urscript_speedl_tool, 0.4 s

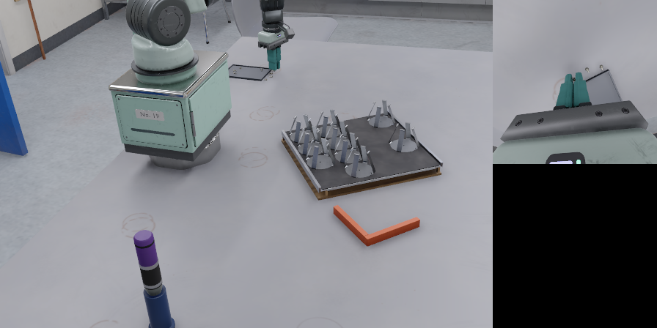R 36 779 1873, -1 100 0, -70 0 -71, 6. Camera 812, -4 52 85, 100 7 0

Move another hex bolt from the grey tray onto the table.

speedl(in_tool([0.018, -0.028, 0.022, -0.01, 0.00, -0.73]), a=5)
rq_move(255)
